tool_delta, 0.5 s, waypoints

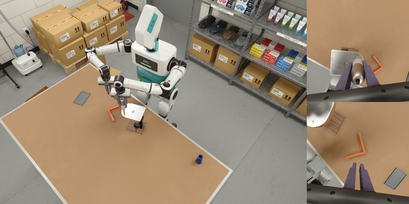R -352 1390 1177, 0 100 1, -100 0 -6, 12. L -217 1296 975, 0 100 0, -100 0 5, 33. Base. Camera 1615, 0 79 61, 100 0 0

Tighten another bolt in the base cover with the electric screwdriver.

R501500501500501500499 L495499477500500500490 B500500500
